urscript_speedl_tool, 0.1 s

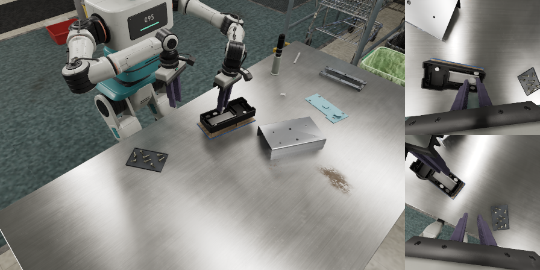R -95 779 974, 7 100 0, -49 3 -87, 29. L 90 840 1020, -13 99 0, -62 -8 -78, 22. Base. Camera 1745, 1 70 71, 100 -1 0

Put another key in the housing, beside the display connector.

speedl(in_tool([-0.016, 0.014, -0.007, -0.07, -0.15, 0.10]), a=5) # right
rq_move(197) # right
speedl(in_tool([0.010, -0.031, 0.115, 0.27, 0.21, 0.87]), a=5) # left
rq_move(224) # left
set_base([0.000, 0.000, 0.00])
